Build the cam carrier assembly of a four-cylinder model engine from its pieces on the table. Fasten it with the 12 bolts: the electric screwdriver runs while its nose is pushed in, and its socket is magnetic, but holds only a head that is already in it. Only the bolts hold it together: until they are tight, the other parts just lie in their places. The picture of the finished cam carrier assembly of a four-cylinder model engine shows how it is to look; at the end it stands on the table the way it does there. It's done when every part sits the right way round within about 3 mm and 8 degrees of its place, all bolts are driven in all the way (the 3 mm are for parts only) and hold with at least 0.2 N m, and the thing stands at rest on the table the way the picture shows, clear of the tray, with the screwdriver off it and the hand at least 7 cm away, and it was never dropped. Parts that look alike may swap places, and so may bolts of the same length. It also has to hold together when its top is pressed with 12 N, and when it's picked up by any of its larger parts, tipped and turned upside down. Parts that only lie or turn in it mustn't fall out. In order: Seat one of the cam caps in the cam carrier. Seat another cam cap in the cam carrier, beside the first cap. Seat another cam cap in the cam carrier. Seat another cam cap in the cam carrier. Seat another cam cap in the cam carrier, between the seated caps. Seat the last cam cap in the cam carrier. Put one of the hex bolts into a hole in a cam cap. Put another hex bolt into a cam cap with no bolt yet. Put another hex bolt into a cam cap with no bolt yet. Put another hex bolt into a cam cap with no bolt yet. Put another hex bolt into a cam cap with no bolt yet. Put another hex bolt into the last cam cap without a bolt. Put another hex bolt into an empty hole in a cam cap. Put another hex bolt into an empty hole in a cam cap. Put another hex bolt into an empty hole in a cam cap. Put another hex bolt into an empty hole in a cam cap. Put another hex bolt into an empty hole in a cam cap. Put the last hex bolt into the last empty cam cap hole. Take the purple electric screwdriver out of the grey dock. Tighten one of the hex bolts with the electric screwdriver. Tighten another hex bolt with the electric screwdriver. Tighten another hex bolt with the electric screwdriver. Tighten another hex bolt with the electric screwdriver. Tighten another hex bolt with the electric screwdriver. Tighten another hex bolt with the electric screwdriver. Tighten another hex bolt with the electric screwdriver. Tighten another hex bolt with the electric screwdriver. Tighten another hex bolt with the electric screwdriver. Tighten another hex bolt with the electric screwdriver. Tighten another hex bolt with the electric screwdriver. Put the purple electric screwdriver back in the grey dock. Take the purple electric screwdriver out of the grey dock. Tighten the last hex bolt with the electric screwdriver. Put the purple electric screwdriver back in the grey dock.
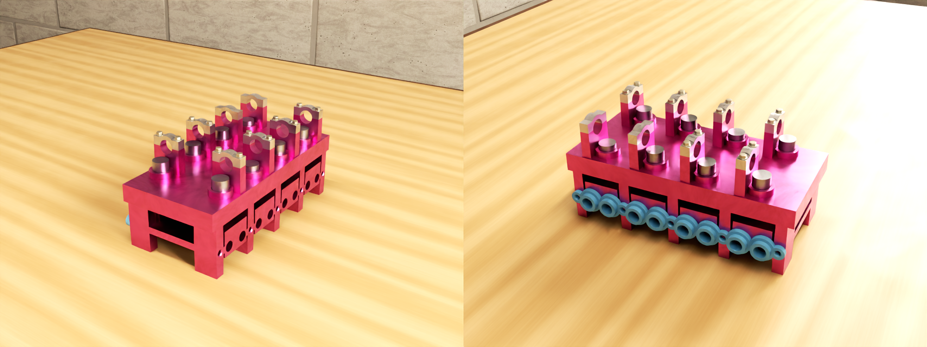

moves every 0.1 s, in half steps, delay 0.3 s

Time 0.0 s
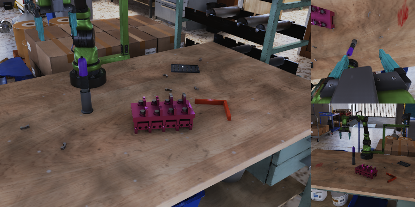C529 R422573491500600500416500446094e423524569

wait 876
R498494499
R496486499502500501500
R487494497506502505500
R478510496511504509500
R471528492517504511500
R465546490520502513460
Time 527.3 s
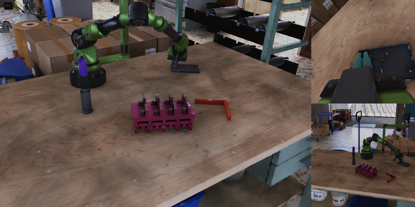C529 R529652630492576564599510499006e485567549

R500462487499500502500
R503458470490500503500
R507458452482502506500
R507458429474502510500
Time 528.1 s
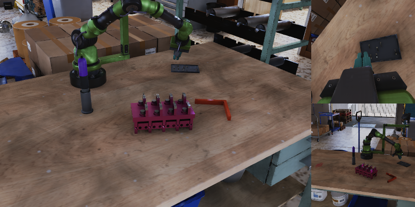C529 R530636615489586549599516495006e476553552

R496472395467508513500
R492474393469508514500
R490474393469510511500
R485476392469510511500
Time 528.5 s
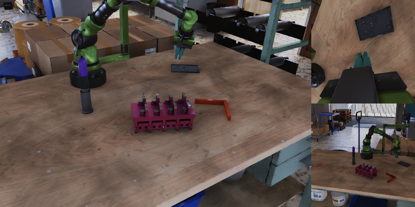C529 R530628593483594529596522485006e471546554

R484476391467512513500
R480478393467512513500
R478480394469514511500
R477482393469514511500
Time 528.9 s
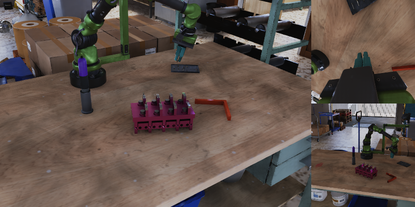C529 R527622570477597509593525472006e467543556

R474484393469516511500
R470486395469518511500
R468488394467518510500
R466490395466518511500
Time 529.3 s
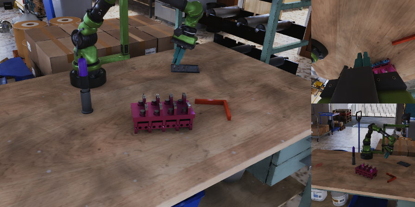C529 R522618547469594490587524456006e466541556

R462492399466522511500e501506486
R459498402465524509500
R458502404465524509500
R463508418467522507500
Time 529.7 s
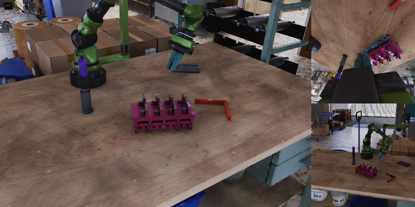C529 R515616524459587473577517438006e466542554

R469514433471520505500
R477520454481514505500
R485524471489508501500
R494526485494504501500
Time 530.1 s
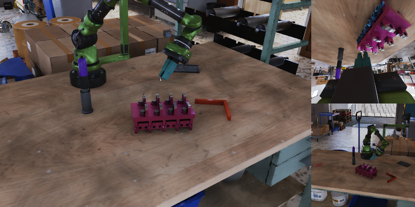C529 R506618505448576460563503423006e468545552

R498524496
R500518500
R500514500
R500510500
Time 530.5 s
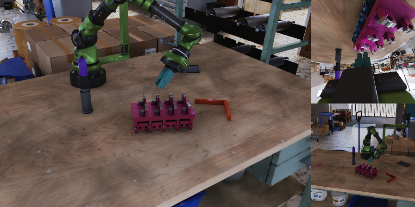C529 R505623502446574459561501421006e469547550

R502508501
R502506501
R500504500
hold
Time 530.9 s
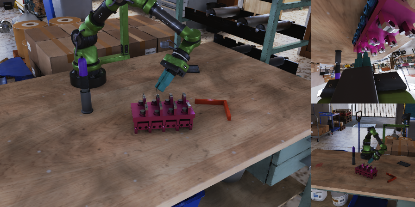C529 R505625502446574459561500421006e470548549

hold
hold
hold
hold
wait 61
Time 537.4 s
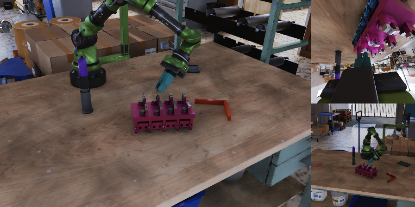C529 R505626502446574459561501421006e470548549

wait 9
R500500500503500502500
hold
R500500500503500502500
R502500501502500504500
R502500501502500504500
R500500500
hold
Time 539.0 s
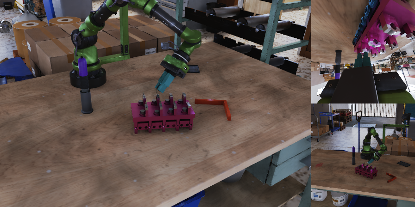C529 R505626502445574461561503421006e471549549

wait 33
R502502501
R503504502
R503504502
R503504502
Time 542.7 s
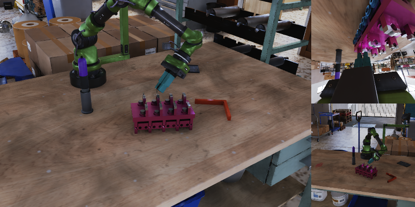C529 R505626502444573461561505421006e471550549

R502504501
R500504500
R500504500
hold
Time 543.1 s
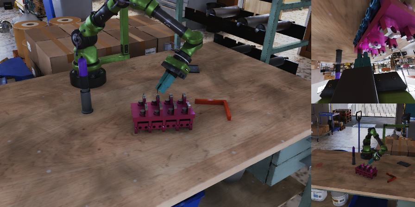C529 R505627503444573461561505421006e472550549

R500502500
hold
hold
R501502498
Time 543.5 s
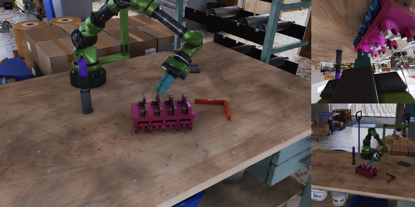C529 R505627503444573461561505421006e472551548

hold
R500502500
hold
hold
hold
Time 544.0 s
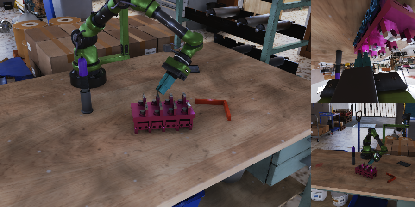C529 R505628502444573461561505421006e472551548

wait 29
R498502499
R498504499
R497506500
R499508502
R500506500
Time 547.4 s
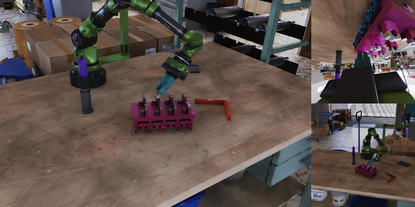C529 R505628502444573461561505421006e472551548

R500504500
R500502500
R500502500
R500502500
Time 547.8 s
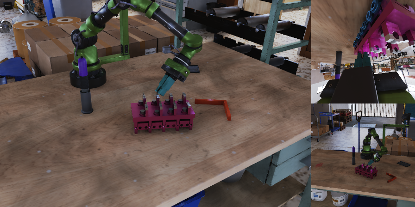C529 R505629502444573461561505421006e473551548

R500502500
hold
hold
hold
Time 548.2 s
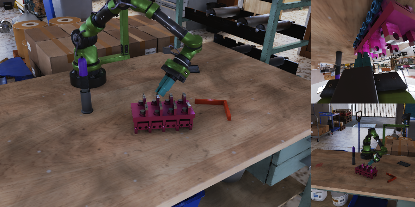C529 R505630502444573461561505421006e473552548

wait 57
R500500500500500500515
R500500500500500500505
hold
hold
hold
hold
R500496500
R500486500
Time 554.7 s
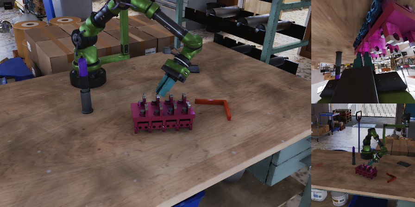C529 R505630502444573461561505421011e473552548

R500474500
R500462500
R500456503
R504460508503500500500
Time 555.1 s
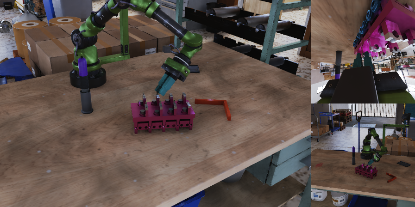C529 R505627502444573461561505421011e472550549

R510468513506498499500
R514478521512494497500
R520482533521488496503
R530488549531484493500
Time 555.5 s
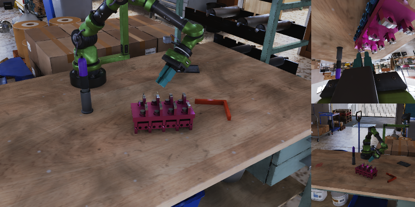C529 R506619504445574462562506422011e470547551

R542492566537480491500
R550496579543478488500
R555502591545476484503e498502493
R557508596544476483496
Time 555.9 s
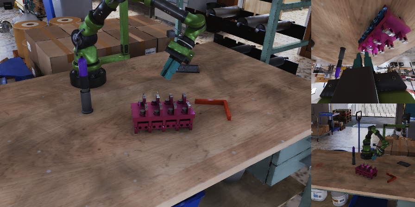C529 R513616514452584473571519432011e469546552

R553512597541478484500
R554516600539480482500
R552518602538482481506
R551520601536484480500
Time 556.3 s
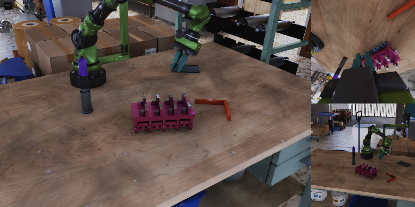C529 R524617535465594495584528454014e470547551

R548522601534486479500
R546524600532488479500
R545526598530488478500
R544528600530490478500
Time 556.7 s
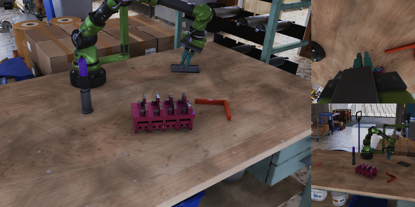C529 R537621560480596520594525475010e472549550

R541528600529492479500
R538530601527494478500e515526487
R535534601524496478500
R534536600523498477500
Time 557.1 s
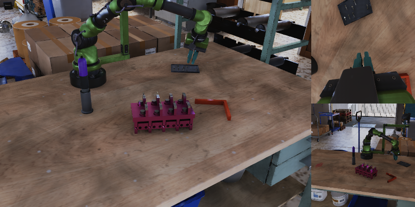C529 R545626579491593537598516485010e475554549

R532540599523498477500
R530544595522500479500
R526546587519502479500
R519546570516504482500
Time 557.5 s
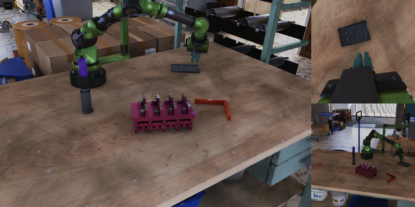C529 R552634600504585553599502490010e480560548

R512542553511504486500
R508536532
R505530516501500498500
R503524505
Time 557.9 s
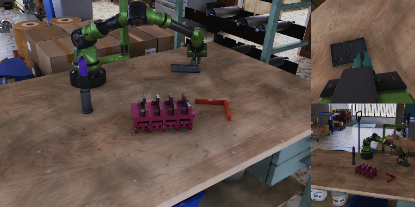C529 R556643616515577562599490488010e485568547

R500518503
hold
hold
hold
